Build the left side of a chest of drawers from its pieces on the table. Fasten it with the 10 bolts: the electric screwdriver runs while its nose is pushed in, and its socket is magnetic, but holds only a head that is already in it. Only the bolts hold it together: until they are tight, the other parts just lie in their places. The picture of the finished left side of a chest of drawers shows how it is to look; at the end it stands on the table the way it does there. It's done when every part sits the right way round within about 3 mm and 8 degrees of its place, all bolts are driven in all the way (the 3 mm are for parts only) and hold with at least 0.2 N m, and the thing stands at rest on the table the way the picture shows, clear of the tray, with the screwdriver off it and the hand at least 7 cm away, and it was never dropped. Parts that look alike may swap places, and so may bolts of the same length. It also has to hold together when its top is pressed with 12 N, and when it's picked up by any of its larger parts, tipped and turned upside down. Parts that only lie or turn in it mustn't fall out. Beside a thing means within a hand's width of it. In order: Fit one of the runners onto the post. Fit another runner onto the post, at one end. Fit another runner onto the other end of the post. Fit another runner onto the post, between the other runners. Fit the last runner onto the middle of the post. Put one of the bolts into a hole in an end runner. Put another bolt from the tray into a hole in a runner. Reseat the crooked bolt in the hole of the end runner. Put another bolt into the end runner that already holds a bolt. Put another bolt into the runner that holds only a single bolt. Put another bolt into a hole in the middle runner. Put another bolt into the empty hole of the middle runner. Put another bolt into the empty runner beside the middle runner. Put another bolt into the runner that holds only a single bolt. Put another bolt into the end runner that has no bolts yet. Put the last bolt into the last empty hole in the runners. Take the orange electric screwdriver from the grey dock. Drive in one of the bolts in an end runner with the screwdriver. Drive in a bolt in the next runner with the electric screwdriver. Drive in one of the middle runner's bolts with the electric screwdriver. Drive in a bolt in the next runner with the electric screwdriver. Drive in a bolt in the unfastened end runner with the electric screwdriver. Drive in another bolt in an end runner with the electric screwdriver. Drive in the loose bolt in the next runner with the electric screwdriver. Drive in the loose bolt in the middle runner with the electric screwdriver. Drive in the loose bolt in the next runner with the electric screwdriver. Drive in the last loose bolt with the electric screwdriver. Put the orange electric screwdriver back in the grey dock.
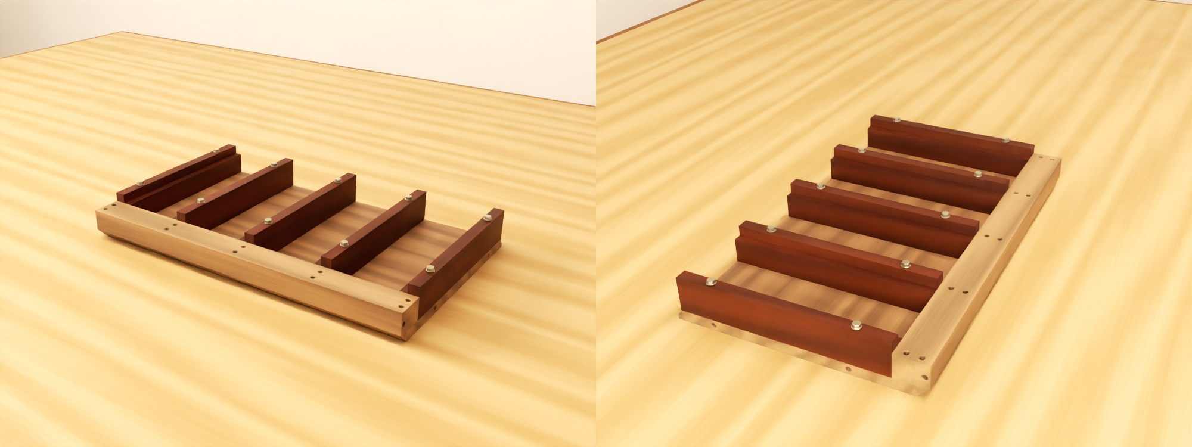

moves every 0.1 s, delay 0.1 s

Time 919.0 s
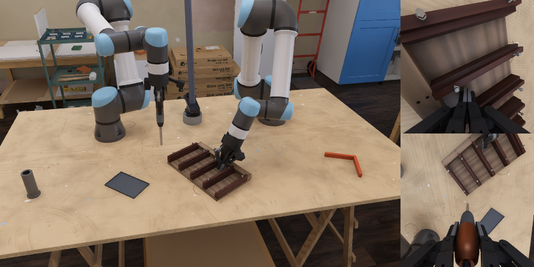C532 R466651531499600500507500400030 L524708516464592485415460466000

R521526508
R509519503
R503512500
R500505499500500499500
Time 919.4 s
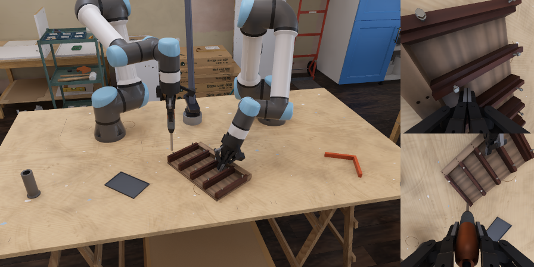C532 R474660534499600499504500400030 L524708516463592485415460466000

hold
hold
hold
hold
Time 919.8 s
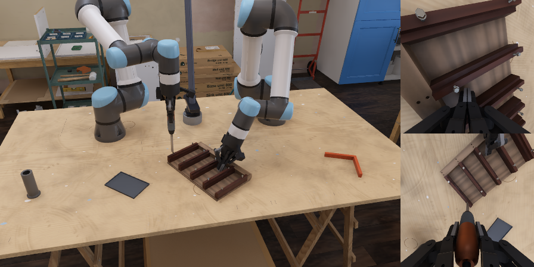C532 R474661534500600500504500400030 L524708516463592485415460466000

hold
hold
hold
hold
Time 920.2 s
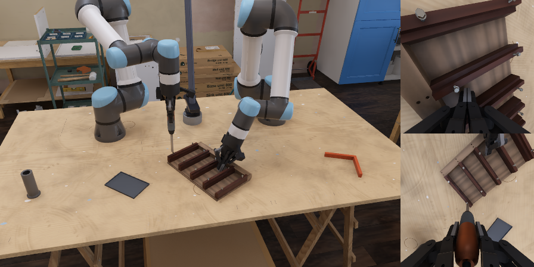C532 R474661534500600500504500400030 L524708516463592485415460466000

hold
hold
hold
hold
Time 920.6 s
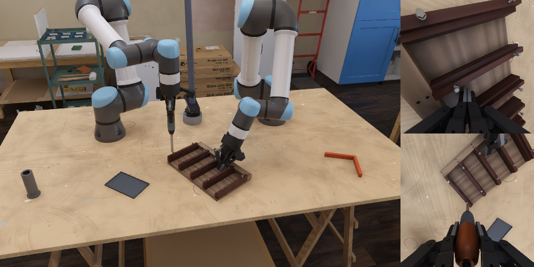C532 R474661534500600500504500400030 L524708516463592485415460466000

hold
hold
hold
hold
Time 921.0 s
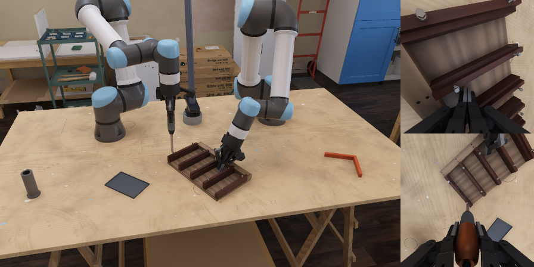C532 R474661534500600500504500400030 L524708516463592485415460466000

hold
hold
hold
hold
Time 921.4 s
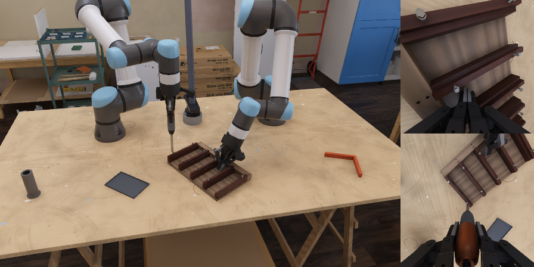C532 R474661534500600500504500400030 L524708516463592485415460466000

hold
hold
hold
hold
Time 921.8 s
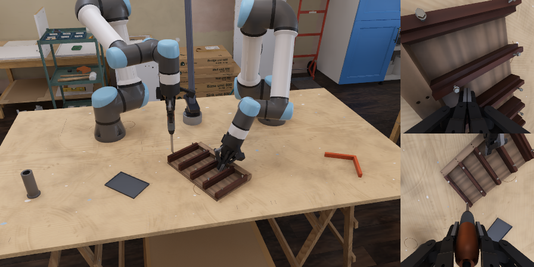C532 R474661534500600500504500400030 L524708516463592485415460466000

hold
hold
hold
hold
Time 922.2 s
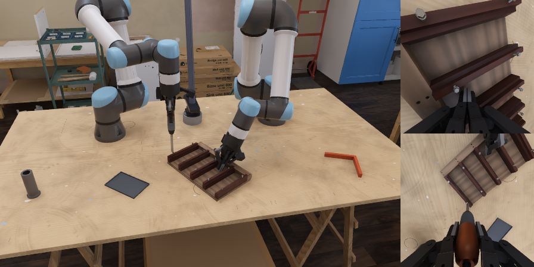C532 R474661534500600500504500400030 L524708516463592485415460466000

hold
hold
hold
hold
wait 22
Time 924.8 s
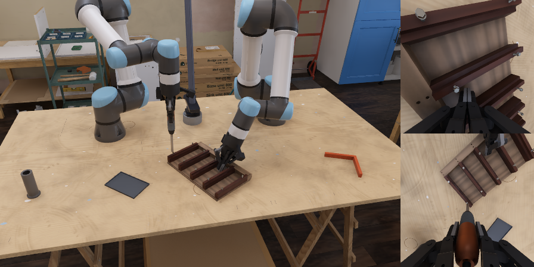C532 R474661534500600500504500400030 L524708516463592485415460466000

hold
hold
hold
hold
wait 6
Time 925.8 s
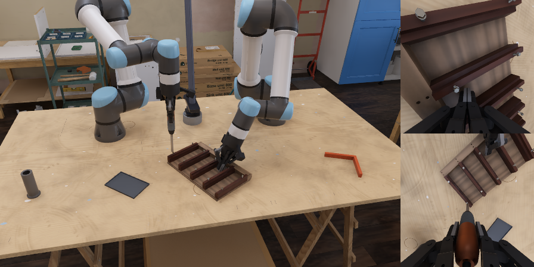C532 R474661534500600500504500400030 L524708516463592485415460466000

hold
hold
hold
hold
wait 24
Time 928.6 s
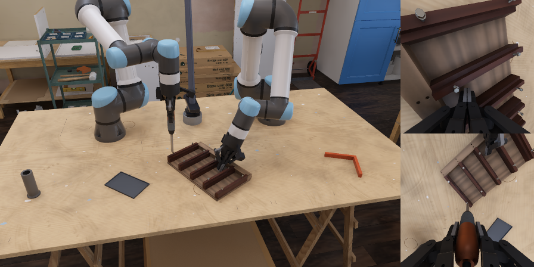C532 R474661534500600500504500400030 L524708516463592485415460466000

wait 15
R501500501
R502501501
R502503501
R501504501
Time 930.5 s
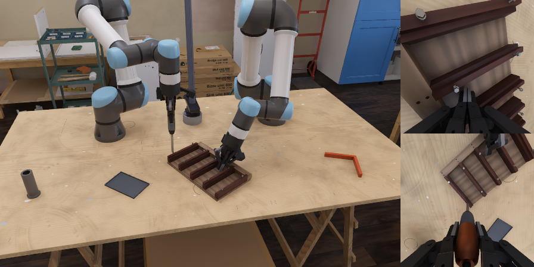C532 R474661534500600500504500400030 L524708516463592485415460466000

R500505501
R500506500
R500506500
R500506500
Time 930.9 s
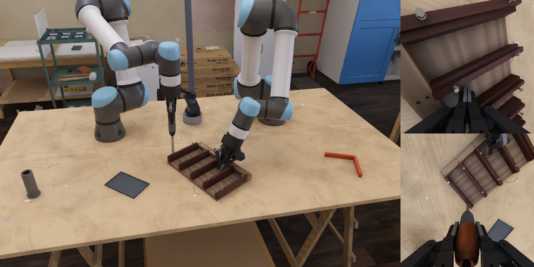C532 R474663534500600500504500400030 L524708516463592485415460466000

hold
hold
hold
R499505500
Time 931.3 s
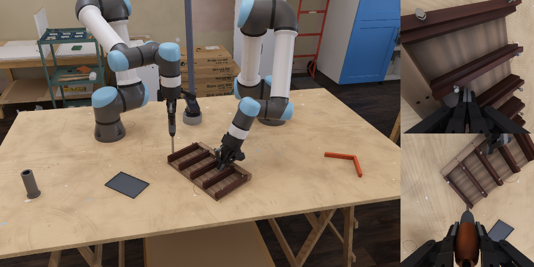C532 R475664534500600500504500400030 L524708516463592485415460466000

hold
hold
hold
hold
